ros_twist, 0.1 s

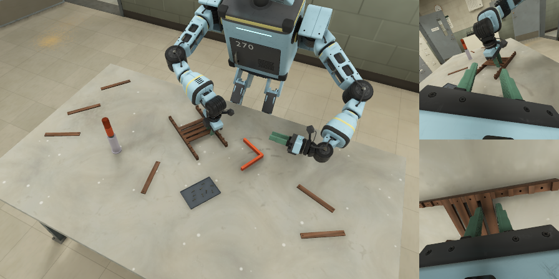R 486 -60 32, -13 -18 -98, 55 80 -22, 27. L 509 247 165, 0 -100 -1, -87 0 -50, 46. Base. Camera 1371 359 1118, -58 -28 -76, -43 90 0

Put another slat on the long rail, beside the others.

right_twist: {linear: {x: -0.001, y: 0.002, z: 0.010}, angular: {x: 0.00, y: 0.00, z: 0.00}}
right_gripper: {position: 0.027}
left_twist: {linear: {x: 0.000, y: 0.000, z: 0.000}, angular: {x: 0.00, y: 0.00, z: 0.00}}
left_gripper: {position: 0.046}
cmd_vel: {linear: {x: 0.000, y: 0.000}, angular: {z: 0.00}}
